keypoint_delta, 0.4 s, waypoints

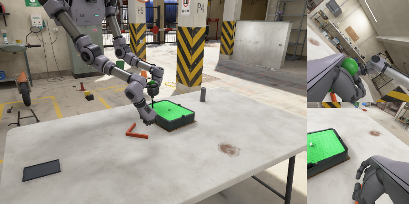R -39 548 1105, -21 87 45, 90 35 -27, 1, tips 16 35 108, 22 58 110, 5 44 74, -11 40 66, -27 38 59. L -54 401 1239, -73 0 -68, -68 1 73, 0, tips 15 -21 123, 19 -28 114, 5 -43 76, -11 -39 74, -26 -36 72. Base. Camera 641, 0 37 93, 100 1 0

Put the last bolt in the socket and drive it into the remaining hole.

R500494500496498501504501499t500501500i500500500m500500499r500500500l500500499 L501493501499502500499502500t505481497i499515487m500500497r500499492l500499487 B500500500
